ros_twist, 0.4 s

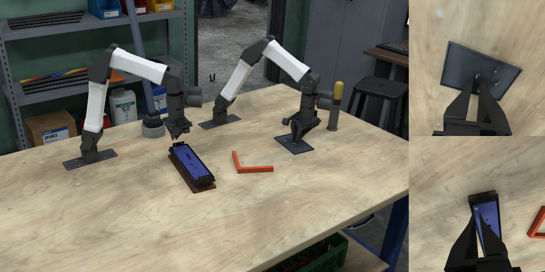R 226 -25 94, 1 3 -100, 16 99 3, 11. L 394 441 21, -1 0 -100, -100 -2 1, 15. Camera 1456 -687 853, -74 48 -48, 54 84 0

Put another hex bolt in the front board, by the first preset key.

right_twist: {linear: {x: 0.000, y: 0.000, z: 0.000}, angular: {x: 0.00, y: 0.00, z: 0.00}}
right_gripper: {position: 0.011}
left_twist: {linear: {x: -0.001, y: 0.000, z: -0.016}, angular: {x: 0.00, y: -0.01, z: -0.03}}
left_gripper: {position: 0.015}
